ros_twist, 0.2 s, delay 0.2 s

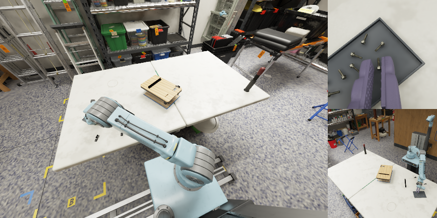R 660 466 32, 80 19 -57, 23 -97 0, 11. Base. Camera 11 159 703, 59 -21 -78, -34 -94 0

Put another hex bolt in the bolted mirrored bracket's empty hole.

twist: {linear: {x: -0.003, y: 0.006, z: -0.005}, angular: {x: 0.00, y: 0.00, z: 0.00}}
gripper: {position: 0.011}
cmd_vel: {linear: {x: 0.000, y: 0.000}, angular: {z: 0.00}}
